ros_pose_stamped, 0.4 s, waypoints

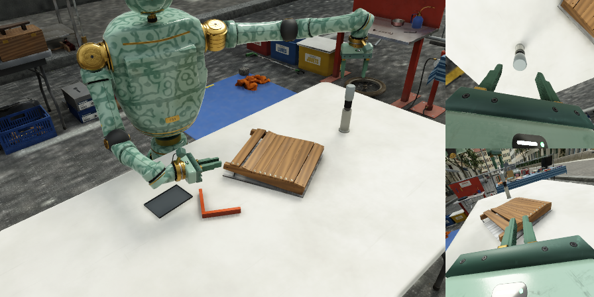R 519 47 142, -1 99 -11, 100 1 0, 14. L 388 705 266, 1 -1 -100, -50 -86 0, 70. Base. Camera 1468 -292 893, -77 30 -57, 40 92 -6
right_pose: {position: {x: 0.5191, y: 0.0467, z: 0.1420}, orientation: {x: -0.526, y: -0.528, z: -0.468, w: 0.474}}
right_gripper: {position: 0.0139}
left_pose: {position: {x: 0.3877, y: 0.7046, z: 0.2656}, orientation: {x: 0.966, y: -0.260, z: 0.005, w: 0.001}}
left_gripper: {position: 0.0701}
base: {forward: 0.0000, left: 0.0000, turn_left: 0.000}

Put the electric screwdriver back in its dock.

finished: true
